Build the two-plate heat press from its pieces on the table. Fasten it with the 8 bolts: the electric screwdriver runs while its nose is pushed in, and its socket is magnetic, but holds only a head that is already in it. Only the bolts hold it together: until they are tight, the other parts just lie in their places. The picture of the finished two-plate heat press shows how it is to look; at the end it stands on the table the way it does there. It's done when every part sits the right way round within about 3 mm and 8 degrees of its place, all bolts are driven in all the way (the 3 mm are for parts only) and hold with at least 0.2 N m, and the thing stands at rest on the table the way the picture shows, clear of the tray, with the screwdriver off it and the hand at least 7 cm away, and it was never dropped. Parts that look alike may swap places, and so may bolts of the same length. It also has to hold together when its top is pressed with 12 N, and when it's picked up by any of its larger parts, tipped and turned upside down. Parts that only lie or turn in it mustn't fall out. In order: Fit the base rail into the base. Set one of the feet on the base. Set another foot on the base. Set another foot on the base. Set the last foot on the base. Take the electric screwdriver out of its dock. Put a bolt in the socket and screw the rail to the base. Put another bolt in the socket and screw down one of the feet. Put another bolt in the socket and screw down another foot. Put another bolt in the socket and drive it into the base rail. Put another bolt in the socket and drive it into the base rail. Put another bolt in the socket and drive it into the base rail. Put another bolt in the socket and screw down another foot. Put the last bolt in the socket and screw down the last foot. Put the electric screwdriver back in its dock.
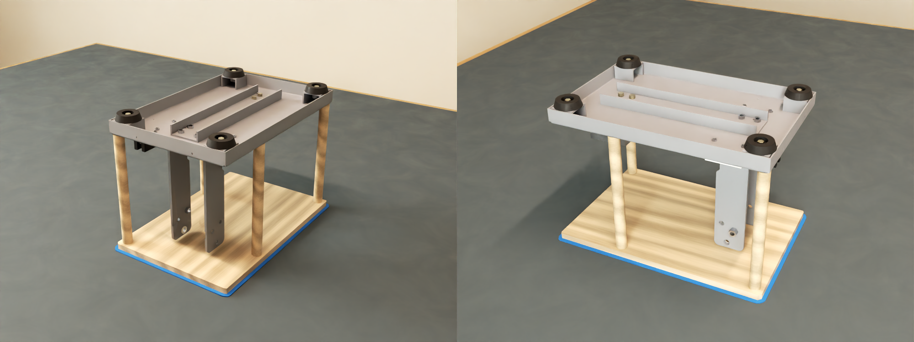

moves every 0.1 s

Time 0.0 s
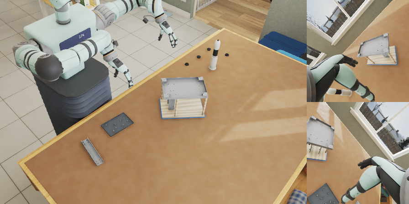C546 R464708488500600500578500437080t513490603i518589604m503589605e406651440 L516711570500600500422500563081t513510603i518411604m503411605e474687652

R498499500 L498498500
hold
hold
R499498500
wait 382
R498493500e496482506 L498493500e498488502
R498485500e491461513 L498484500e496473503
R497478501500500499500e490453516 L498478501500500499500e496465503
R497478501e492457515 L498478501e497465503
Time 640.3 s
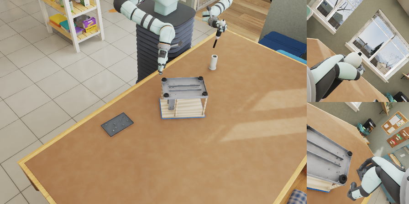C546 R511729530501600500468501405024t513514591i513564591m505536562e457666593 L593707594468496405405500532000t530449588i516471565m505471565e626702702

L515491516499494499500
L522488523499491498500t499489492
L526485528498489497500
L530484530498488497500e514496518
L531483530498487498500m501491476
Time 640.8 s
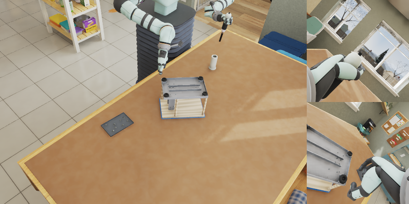C546 R511729530501600500468501405024t513514591i513564591m505536562e457666593 L606701606485495401401505515000t530448587i516471565m505471564e633700711

L530483531498487498500t498489494
L531483530498487497500m501491476e512495518
L532482530497486497500
L532483530497486497500e510494517
L532484529498486498500
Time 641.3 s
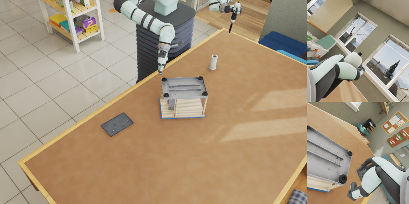C546 R511729530501600500468501405024t513514591i513564591m505536562e457667593 L622693621506491401401509493000t530449588i516471565m505474563e640697722

L529484528498488498500
L525486525498489498500
L518490518498492498500
L511493511499495499500
hold
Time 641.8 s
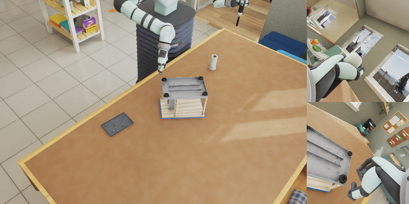C546 R511729530501600500468500405024t513514591i513564591m505536562e457667593 L636687633524488404404512475000t530449588i516472565m505474562e643696729

L501497502m500488479
L500498502500499500500e500497498
hold
hold
hold
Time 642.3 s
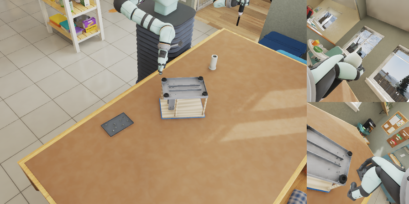C546 R511729530501600500468500405024t513514591i513564591m505536562e457667593 L637687634526487404404512473000t530449588i516472565m505474562e643695729

Lm500488480
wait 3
B500496500
B499490500
Lm500488481 B498484500
B498479500
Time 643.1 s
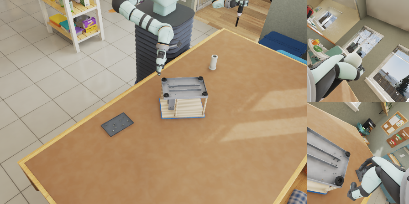C546 R508729527500600500468500405024t513514591i513564591m505536562e454667590 L634687631526487404404512473000t530449588i516472565m504474562e640695726

B498473500
B497468500
B496463500
B496458500
B496453500
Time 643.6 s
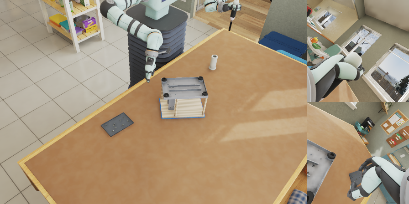C546 R495729515500600500468500405024t513514591i513564591m505536562e441667577 L621687618526487404404512473000t530449588i516472565m504474562e627695713

B496449500
Lm501488481 B495445500
B494441500
Lm501488482 B494438500
B494435499
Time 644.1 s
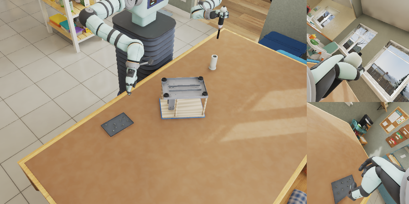C546 R470729490500600500468500405024t513514591i513564591m505536562e419667555 L596687593526487404404512473000t530449588i516471565m505473563e605695691

B494432499
B494430500
Lm500488481 B494430500
B494429500
B493427500
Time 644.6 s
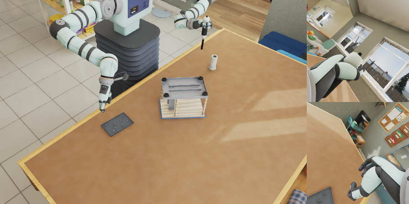C546 R443729462500600500468500405024t513514591i513564591m505536562e392667528 L568687565525487404404512473000t530449588i516471565m505473563e578695664

B493427500
B493428500
B493428500
B494429500
B494432500
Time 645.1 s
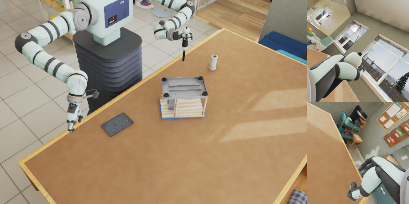C546 R414729434501600500468501405024t513514591i513564591m505536562e363667499 L540687537525487404404512473000t530449588i516471565m505473563e549695636

Lm500488482 B494434500
B494436500
B494438500
B495442500
B495446499
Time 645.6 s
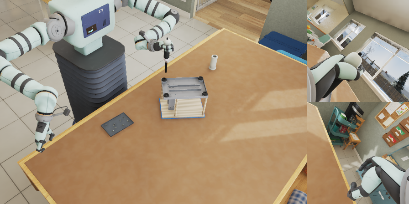C546 R390729410501600500468501405024t513514591i513564591m505536562e338666475 L516687513525487404404512473000t530449588i516471565m505473563e525695611

B495450499
B496455500
B497460500
B497464500
B497470500
